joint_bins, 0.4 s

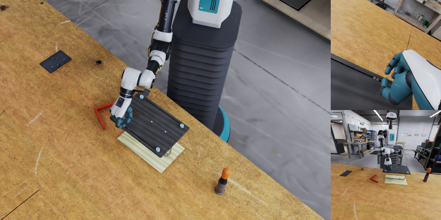R joints 26 1 88 -5 -73 31, 595 -242 198, 14 22 -96, 89 -45 3, 1, tips 18 35 106, 19 59 108, 6 43 73, -10 41 65, -21 39 59. Torso joints 436. Base. Camera 1526 87 1703, -57 -10 -81, -23 97 5

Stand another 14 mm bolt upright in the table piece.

128 128 129 128 127 128 2 128 128 128 128 128 128 128 128 128 128 127 128 128 128 128 128 128 128 128
